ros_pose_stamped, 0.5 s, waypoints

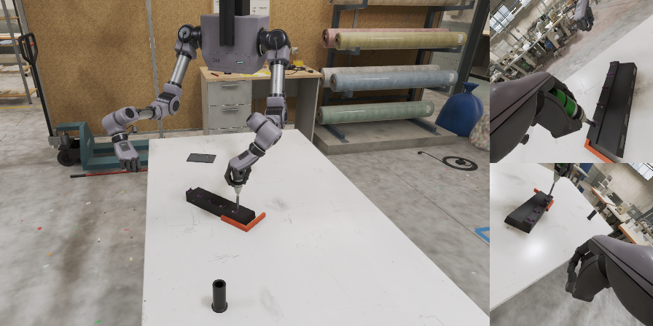R 579 -230 143, -1 -1 -100, 50 86 -1, 0, tips 15 41 108, 21 50 109, 5 44 70, -11 41 62, -27 38 56. L 565 231 187, 0 -3 -100, -54 84 -3, 29, tips 15 -24 124, 22 -68 125, 5 -68 126, -12 -43 56, -28 -40 51. Base. Camera 1614 621 831, -84 -29 -45, -34 94 2
right_pose: {position: {x: 0.5794, y: -0.2303, z: 0.1429}, orientation: {x: -0.262, y: -0.965, z: 0.003, w: 0.002}}
right_gripper: {position: 0.0000}
right_thumb: {thumb_x: 0.0150, thumb_y: 0.0414, thumb_z: 0.1081}
right_index: {index_x: 0.0211, index_y: 0.0498, index_z: 0.1091}
right_middle: {middle_x: 0.0050, middle_y: 0.0436, middle_z: 0.0703}
right_ring: {ring_x: -0.0115, ring_y: 0.0411, ring_z: 0.0617}
right_little: {little_x: -0.0272, little_y: 0.0381, little_z: 0.0563}
left_pose: {position: {x: 0.5652, y: 0.2312, z: 0.1874}, orientation: {x: 0.279, y: -0.960, z: 0.016, w: 0.003}}
left_gripper: {position: 0.0289}
left_thumb: {thumb_x: 0.0148, thumb_y: -0.0242, thumb_z: 0.1244}
left_index: {index_x: 0.0224, index_y: -0.0683, index_z: 0.1255}
left_middle: {middle_x: 0.0050, middle_y: -0.0680, middle_z: 0.1255}
left_ring: {ring_x: -0.0118, ring_y: -0.0429, ring_z: 0.0558}
left_little: {little_x: -0.0277, little_y: -0.0401, little_z: 0.0506}
base: {forward: 0.0000, left: 0.0000, turn_left: 0.000}

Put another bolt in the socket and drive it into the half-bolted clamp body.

right_pose: {position: {x: 0.5797, y: -0.2299, z: 0.1430}, orientation: {x: -0.262, y: -0.965, z: 0.003, w: 0.002}}
right_gripper: {position: 0.0006}
right_thumb: {thumb_x: 0.0154, thumb_y: 0.0421, thumb_z: 0.1079}
right_index: {index_x: 0.0212, index_y: 0.0490, index_z: 0.1086}
right_middle: {middle_x: 0.0050, middle_y: 0.0436, middle_z: 0.0704}
right_ring: {ring_x: -0.0115, ring_y: 0.0410, ring_z: 0.0618}
right_little: {little_x: -0.0272, little_y: 0.0380, little_z: 0.0564}
left_pose: {position: {x: 0.5655, y: 0.2313, z: 0.1887}, orientation: {x: 0.279, y: -0.960, z: 0.016, w: 0.003}}
left_gripper: {position: 0.0136}
left_thumb: {thumb_x: 0.0180, thumb_y: -0.0567, thumb_z: 0.1123}
left_index: {index_x: 0.0224, index_y: -0.0523, index_z: 0.1204}
left_middle: {middle_x: 0.0040, middle_y: -0.0520, middle_z: 0.1185}
left_ring: {ring_x: -0.0116, ring_y: -0.0430, ring_z: 0.0557}
left_little: {little_x: -0.0275, little_y: -0.0402, little_z: 0.0505}
